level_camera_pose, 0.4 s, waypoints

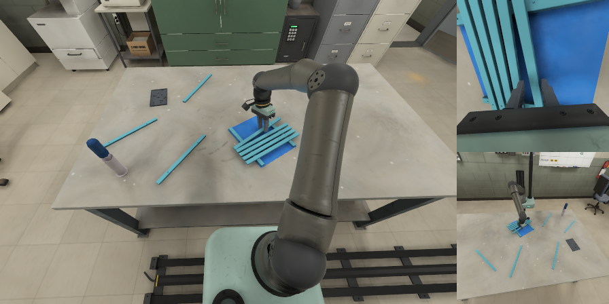R 169 639 594, 15 96 -23, -53 27 80, 30. Base. Camera 672, 0 82 57, 100 0 0
R542660399515596477447527580030 B500500500

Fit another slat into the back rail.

R545660395516596476447529580030
